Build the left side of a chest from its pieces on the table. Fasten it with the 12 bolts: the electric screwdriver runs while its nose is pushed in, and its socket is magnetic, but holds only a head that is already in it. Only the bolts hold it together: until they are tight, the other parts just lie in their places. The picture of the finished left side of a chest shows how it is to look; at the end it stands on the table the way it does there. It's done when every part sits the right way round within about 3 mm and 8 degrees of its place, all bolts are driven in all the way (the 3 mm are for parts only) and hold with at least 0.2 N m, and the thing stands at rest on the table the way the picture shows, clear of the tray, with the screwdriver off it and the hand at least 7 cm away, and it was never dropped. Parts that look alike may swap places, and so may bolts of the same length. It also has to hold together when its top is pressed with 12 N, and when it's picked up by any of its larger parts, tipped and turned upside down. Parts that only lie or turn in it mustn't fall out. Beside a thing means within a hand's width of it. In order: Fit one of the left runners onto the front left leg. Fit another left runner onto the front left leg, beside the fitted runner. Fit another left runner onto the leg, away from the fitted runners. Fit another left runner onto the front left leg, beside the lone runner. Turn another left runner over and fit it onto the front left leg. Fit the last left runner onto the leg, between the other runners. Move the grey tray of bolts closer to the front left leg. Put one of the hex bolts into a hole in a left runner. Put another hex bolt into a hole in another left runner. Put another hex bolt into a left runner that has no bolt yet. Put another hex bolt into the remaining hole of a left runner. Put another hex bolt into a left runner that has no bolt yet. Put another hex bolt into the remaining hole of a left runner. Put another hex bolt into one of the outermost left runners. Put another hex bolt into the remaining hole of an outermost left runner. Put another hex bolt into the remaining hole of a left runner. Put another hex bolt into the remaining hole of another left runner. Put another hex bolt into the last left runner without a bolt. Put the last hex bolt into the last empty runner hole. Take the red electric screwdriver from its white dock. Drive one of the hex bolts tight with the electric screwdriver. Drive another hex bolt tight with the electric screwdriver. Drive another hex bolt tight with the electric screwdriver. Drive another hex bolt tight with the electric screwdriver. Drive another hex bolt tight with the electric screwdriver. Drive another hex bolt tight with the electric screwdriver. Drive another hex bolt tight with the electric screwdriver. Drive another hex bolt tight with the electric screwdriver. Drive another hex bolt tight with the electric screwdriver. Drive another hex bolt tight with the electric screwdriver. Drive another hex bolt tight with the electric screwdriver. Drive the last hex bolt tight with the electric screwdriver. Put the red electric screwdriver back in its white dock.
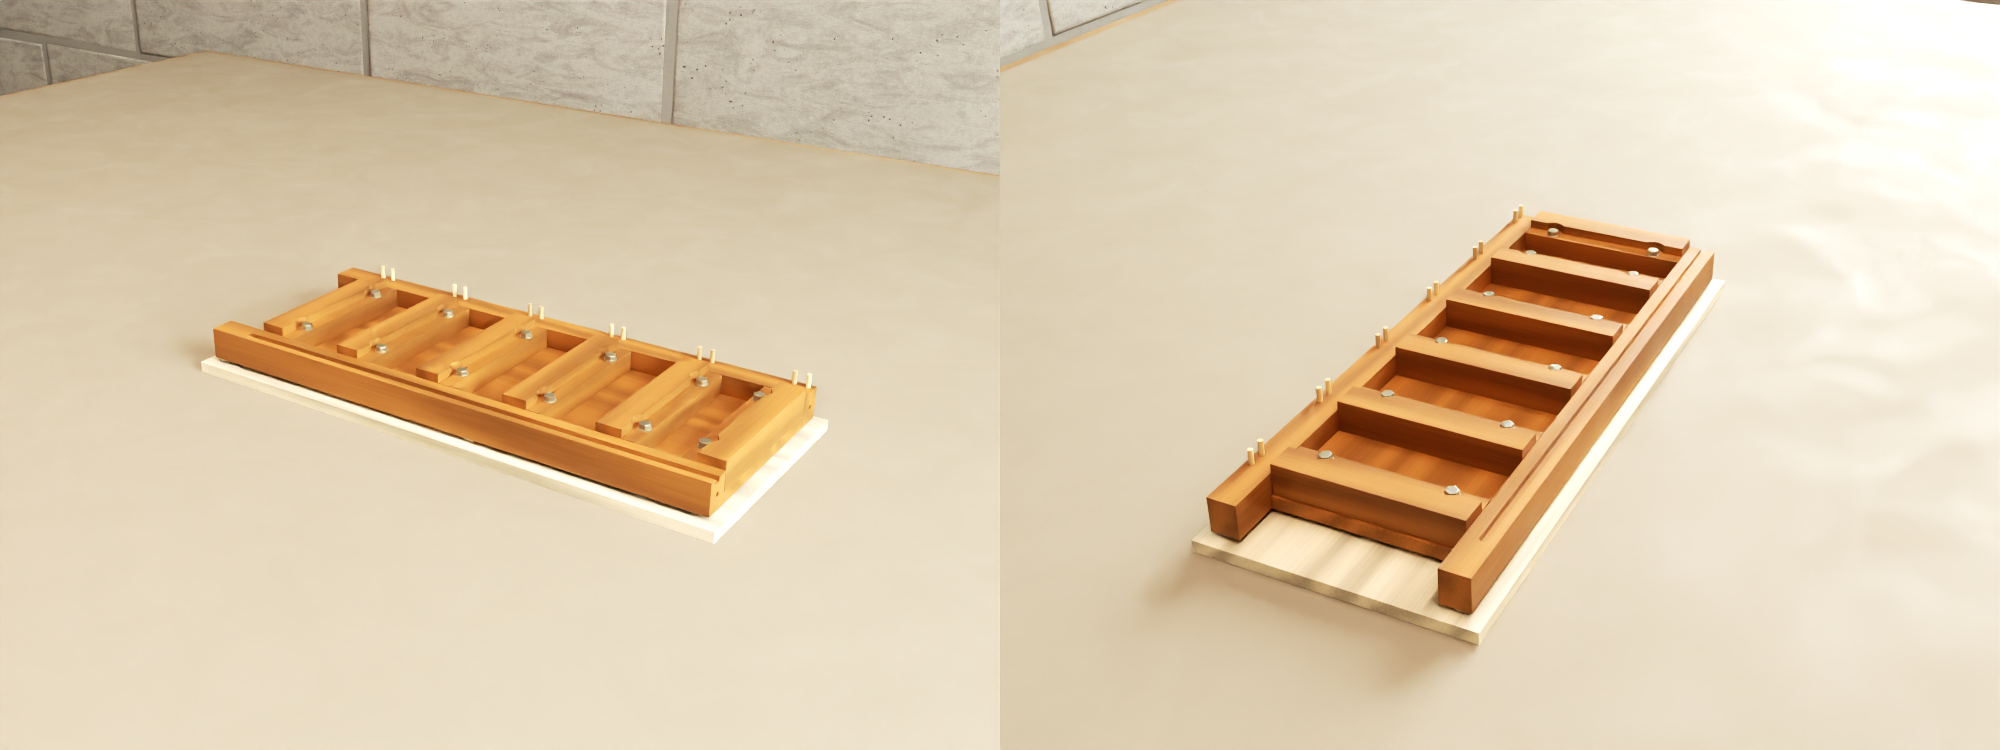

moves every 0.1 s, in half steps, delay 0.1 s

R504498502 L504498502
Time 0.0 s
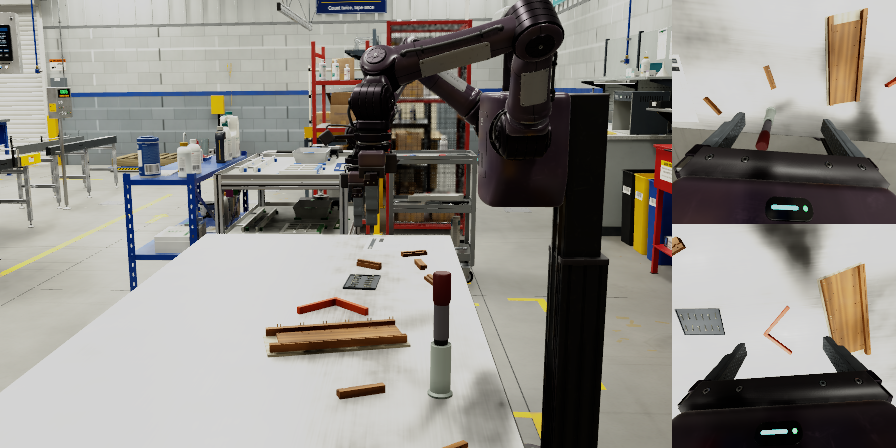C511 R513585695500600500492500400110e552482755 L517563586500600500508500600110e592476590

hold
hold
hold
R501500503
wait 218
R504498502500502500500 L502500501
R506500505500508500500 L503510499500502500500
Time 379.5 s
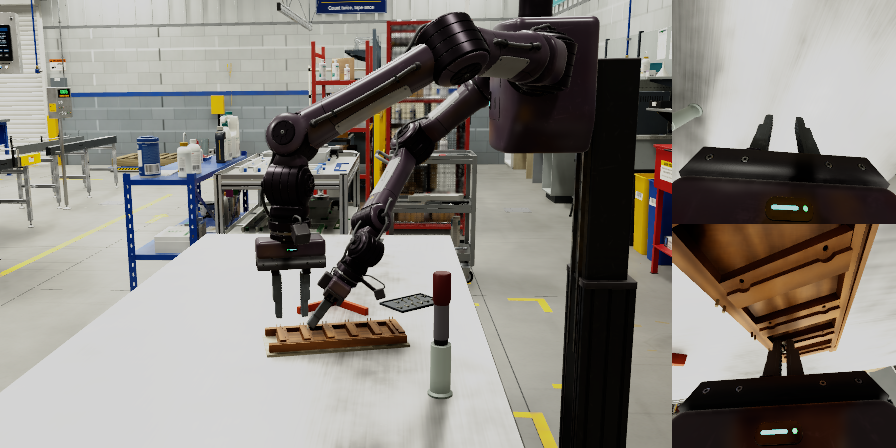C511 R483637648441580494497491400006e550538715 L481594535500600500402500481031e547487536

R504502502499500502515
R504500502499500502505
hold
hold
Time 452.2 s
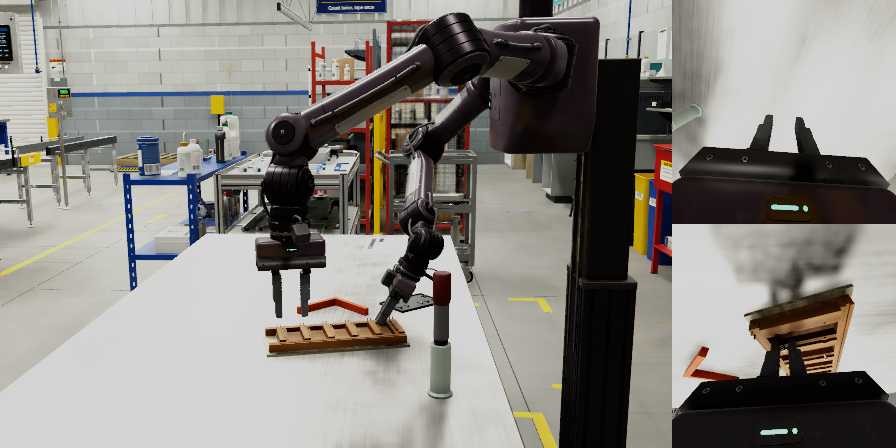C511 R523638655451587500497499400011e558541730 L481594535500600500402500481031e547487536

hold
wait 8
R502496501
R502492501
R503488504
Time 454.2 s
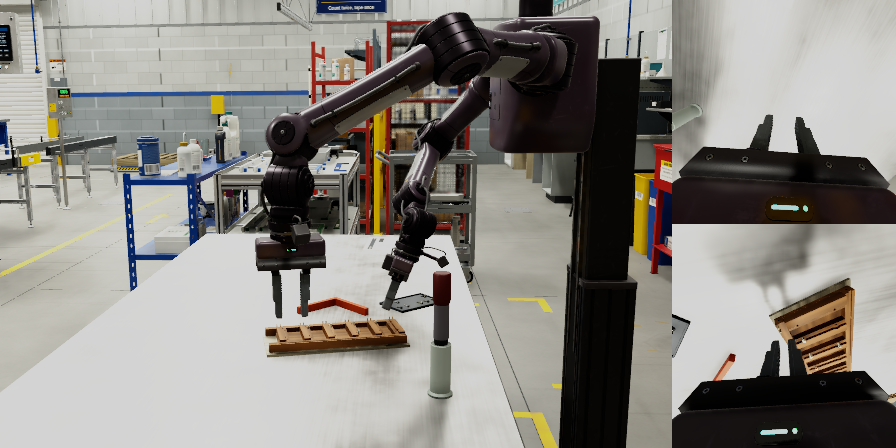C511 R529632666468594490483484403011e568539746 L481595535500600500402500481031e547487536

R546500587469526454500e543460563
R546502587471526450500
R546504587474528449500
R550506589474528447500
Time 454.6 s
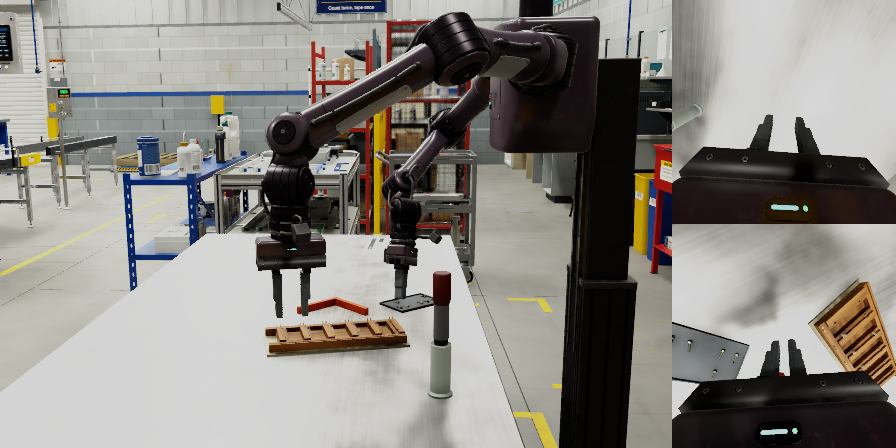C511 R540632685497596471457473414011e579530760 L481594536500600500402500481031e547487536

R549506591478526445500
R546506589481524444500
R542506587482522445500
R537510578485518448500e455516469
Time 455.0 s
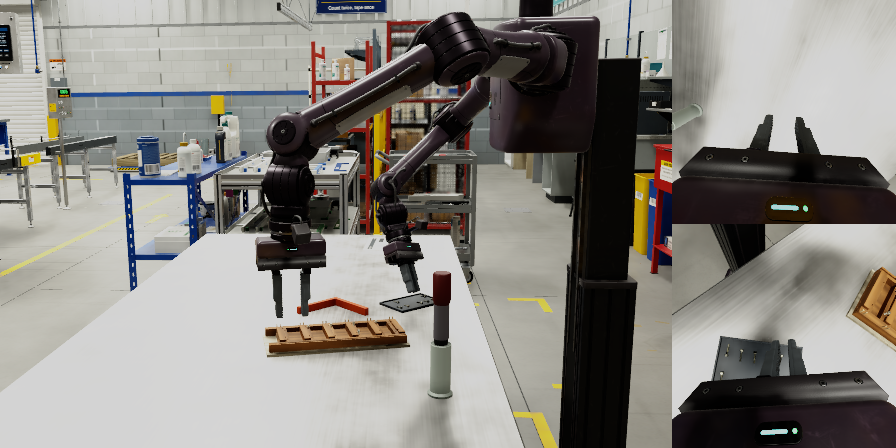C511 R550634704527584453431483430011e583527764 L481594536500600500402500481031e547487536

R536514569487516454500e436520453
R527512558490514462500e428522438
R522510546493510468500
R514508531497506479500e440528426
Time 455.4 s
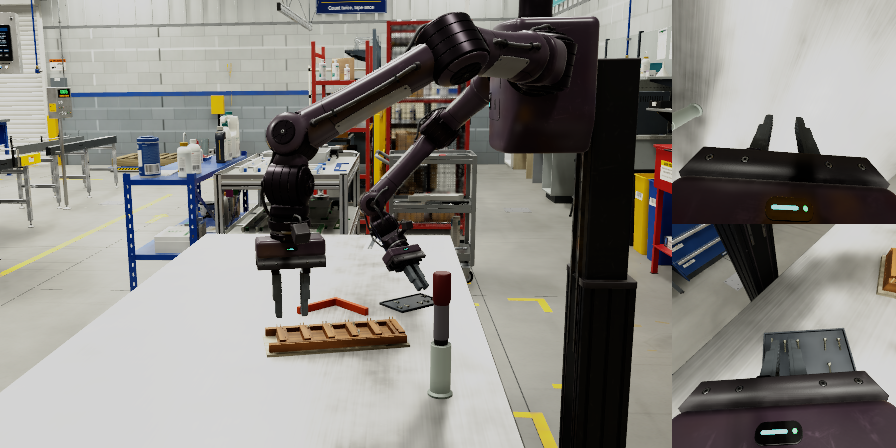C511 R558636720546565439419503441011e571531755 L481594536500600500402500481031e547487536

R507506517501502489500
R506504510502500496500
hold
hold
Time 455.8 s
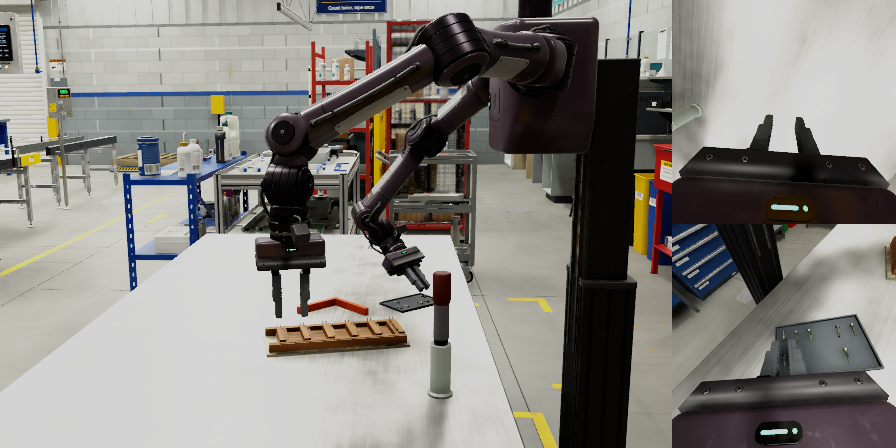C511 R559638725551559437418511444011e563535745 L481594535500600500402500481031e547487536

hold
hold
hold
hold
hold
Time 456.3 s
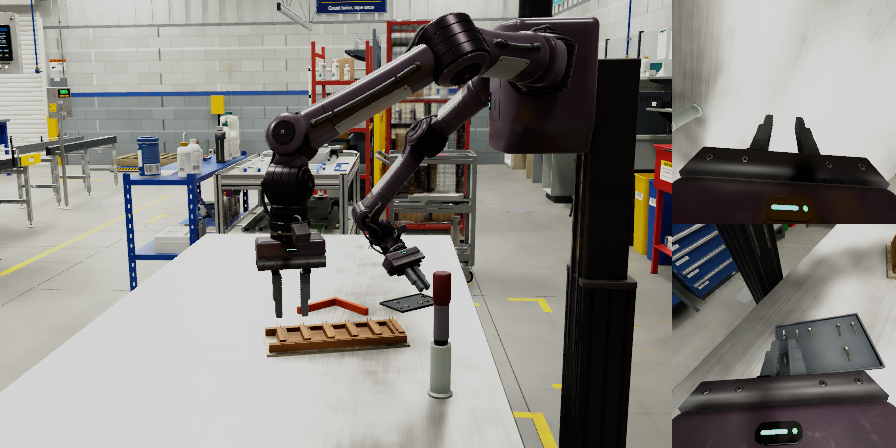C511 R559638725551559437418511443011e563536745 L481594536500600500402500481031e547487536

hold
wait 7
R510500494
R516502486498502499500
R519506478498504499500e515496519
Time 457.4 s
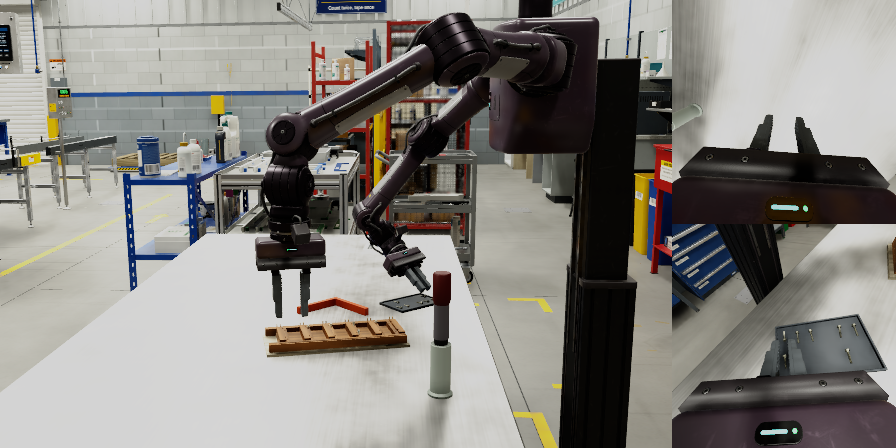C511 R560638724551559437418511444011e564536745 L481594536500600500402500481031e547487536

R524510474500506500500
R519512478e514498511
R513512486
R506510492
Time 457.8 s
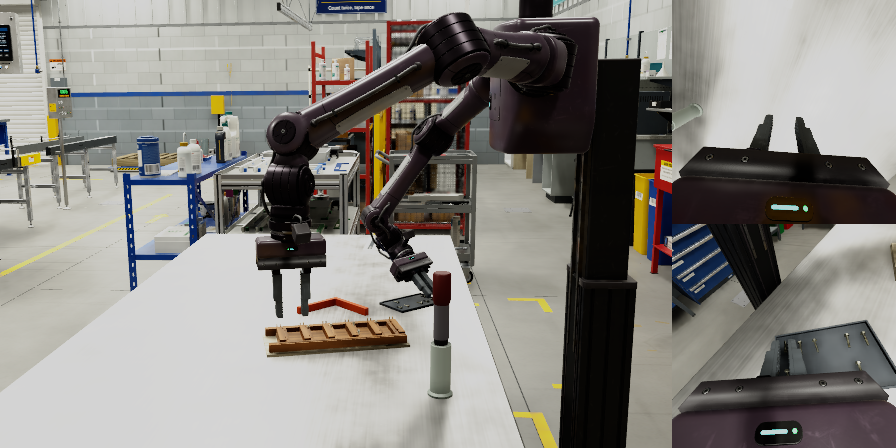C511 R564641719549558435417511446011e568535750 L481594536500600500402500481031e547487536

R504508495
hold
hold
R504500500499500502489
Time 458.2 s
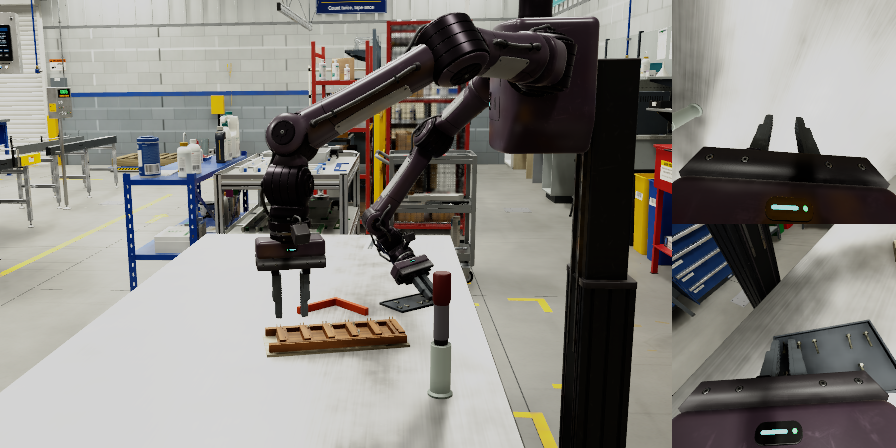C511 R564642718549558435417511446011e568536749 L481595536500600500402500481031e547487536

hold
R504500500500500500500
hold
hold
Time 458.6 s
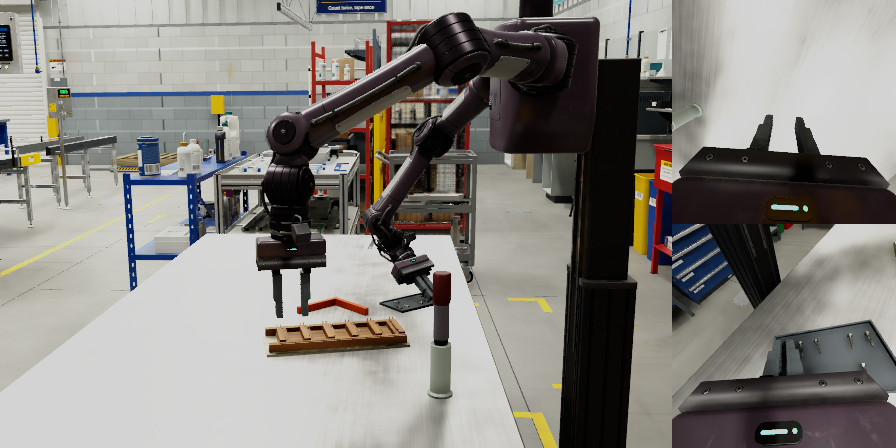C511 R565642719549558435416511446006e568536749 L481594536500600500402500481031e547487536

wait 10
R501500498
R501496498
R501492498
R501486498501500503500
